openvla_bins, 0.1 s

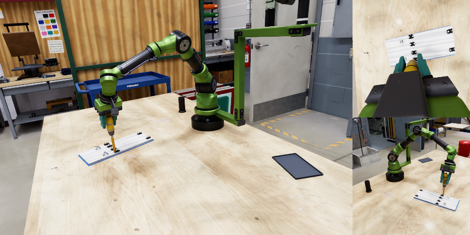R -282 23 1002, -19 74 64, 79 -28 55, 34. Camera 473, -8 -94 -33

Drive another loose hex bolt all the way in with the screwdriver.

128 128 128 128 128 128 0
